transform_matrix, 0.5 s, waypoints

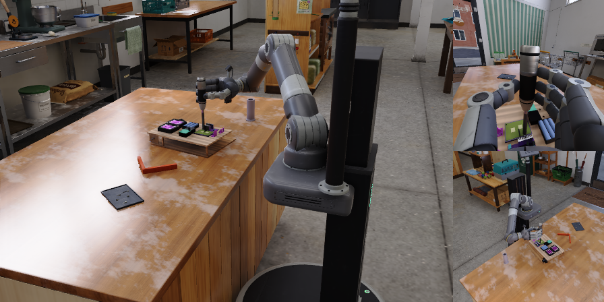R 555 -295 218, 46 89 1, 89 -46 1, 28, tips 0 -28 176, 30 23 177, 0 23 178, -30 23 178. Base. Camera -206 1396 751, 34 -86 -39, -93 -36 -2
matrix: -0.015 0.889 0.458 0.555 -0.003 -0.458 0.889 -0.295 1.000 0.012 0.009 0.218; gripper: 0.028; thumb: 0.000 -0.028 0.176; index: 0.030 0.023 0.177; middle: 0.000 0.023 0.178; ring: -0.030 0.023 0.178
base: 0.000 0.000 0.000

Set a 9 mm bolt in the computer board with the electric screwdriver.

matrix: -0.016 0.889 0.458 0.554 -0.003 -0.458 0.889 -0.294 1.000 0.012 0.010 0.219; gripper: 0.013; thumb: 0.000 -0.002 0.166; index: 0.030 0.009 0.172; middle: 0.000 0.010 0.173; ring: -0.030 0.008 0.172
